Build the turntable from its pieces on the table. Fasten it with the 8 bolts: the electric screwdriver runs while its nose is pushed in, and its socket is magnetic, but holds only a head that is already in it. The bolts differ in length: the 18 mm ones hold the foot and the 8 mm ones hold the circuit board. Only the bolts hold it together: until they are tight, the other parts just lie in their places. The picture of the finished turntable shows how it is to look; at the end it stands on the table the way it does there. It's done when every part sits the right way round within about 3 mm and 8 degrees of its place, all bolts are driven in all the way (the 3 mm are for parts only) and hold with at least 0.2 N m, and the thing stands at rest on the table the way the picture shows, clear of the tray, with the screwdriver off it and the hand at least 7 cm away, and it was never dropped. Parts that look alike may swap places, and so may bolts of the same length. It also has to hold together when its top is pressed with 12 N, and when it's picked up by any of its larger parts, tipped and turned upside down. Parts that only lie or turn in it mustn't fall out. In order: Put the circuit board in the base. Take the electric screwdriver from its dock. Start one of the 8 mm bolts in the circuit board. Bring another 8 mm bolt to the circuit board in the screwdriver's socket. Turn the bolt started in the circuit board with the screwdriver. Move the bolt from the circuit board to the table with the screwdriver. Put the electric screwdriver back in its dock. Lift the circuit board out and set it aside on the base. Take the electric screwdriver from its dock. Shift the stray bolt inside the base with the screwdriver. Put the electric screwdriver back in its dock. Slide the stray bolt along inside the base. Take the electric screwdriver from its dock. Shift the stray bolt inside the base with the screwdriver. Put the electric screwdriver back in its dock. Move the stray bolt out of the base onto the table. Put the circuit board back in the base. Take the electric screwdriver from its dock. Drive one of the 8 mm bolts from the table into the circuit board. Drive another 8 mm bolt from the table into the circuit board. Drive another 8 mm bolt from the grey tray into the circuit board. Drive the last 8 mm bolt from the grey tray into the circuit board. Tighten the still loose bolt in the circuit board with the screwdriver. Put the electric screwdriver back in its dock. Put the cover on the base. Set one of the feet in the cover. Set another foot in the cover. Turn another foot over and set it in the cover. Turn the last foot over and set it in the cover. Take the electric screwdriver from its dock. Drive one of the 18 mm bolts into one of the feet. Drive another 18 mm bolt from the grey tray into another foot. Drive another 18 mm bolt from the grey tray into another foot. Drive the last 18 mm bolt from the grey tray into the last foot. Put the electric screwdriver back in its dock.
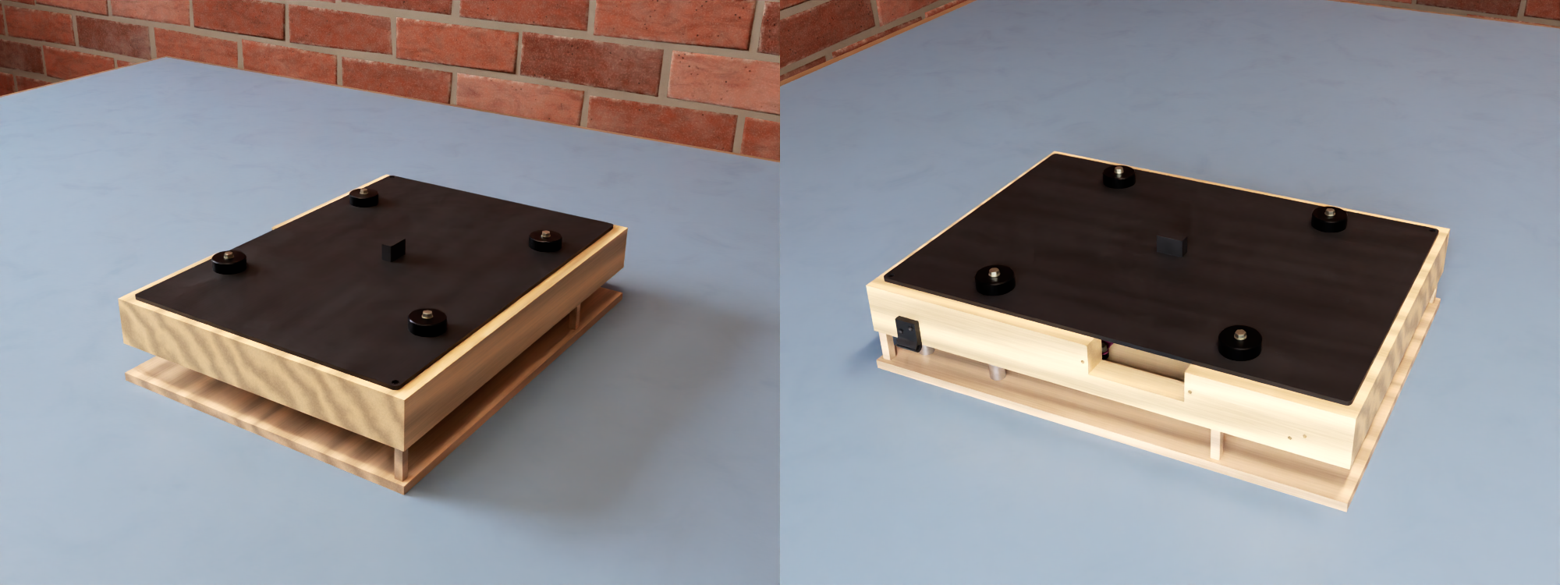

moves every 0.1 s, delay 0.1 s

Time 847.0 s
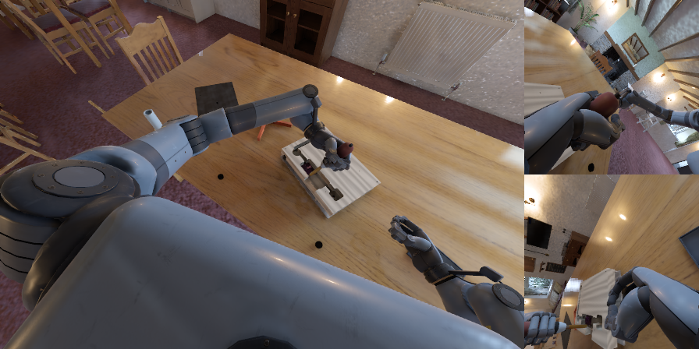C562 R594631281426498567554557562000t518539607i524550609m506543572r487541564e588575159 L552605308488507401403479511000t539441605i524463570m506464569r488468564e453586322 E521562

Li499492487m502489490r501489488
Li499492487m502489490r501489488
L499501500i499492487m502489490r501489488e499497502
L499503500i499492487m502489490r501489488
L498504501i499492487m502489490r501489488
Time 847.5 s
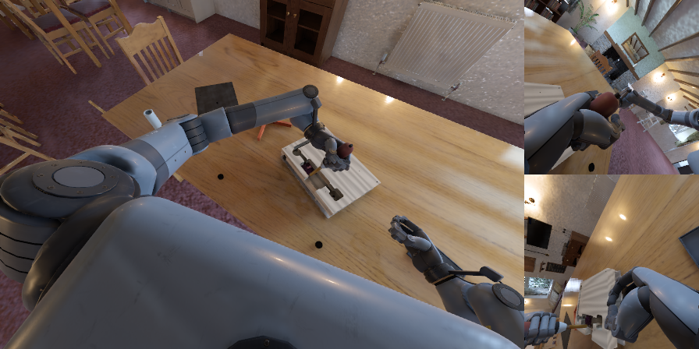C562 R594631281426498567554557562000t518539607i524550609m506543572r487541564e588575159 L552606308488507401403479511000t539441605i524463570m506464569r488468564e453586322 E521562

L498505501i499492487m502489490r501489488
L499504501i499492487m502489490r501489488
L500503500i499492487m502489490r501489488
L500503499i499492487m502489490r501489488
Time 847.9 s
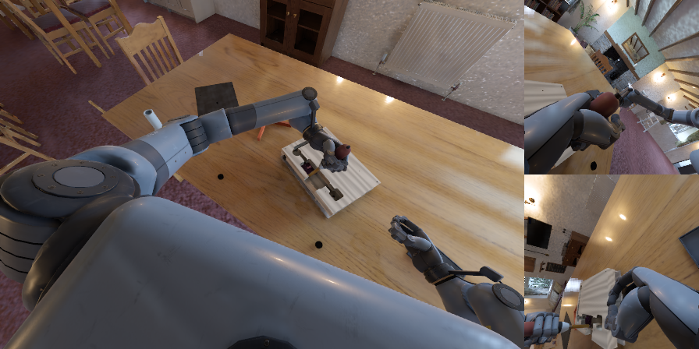C562 R594631281426498567554557562000t518539607i524550609m506543572r487541564e588575159 L551608308488507401403479511000t539441605i524463570m506464569r488468564e453586322 E521562

L500503499i499492487m502489490r501489488
L499501499i499492487m502489490r501489488
L498500500i499492487m502489490r501489488
L498500501i499492488m502489490r501489488
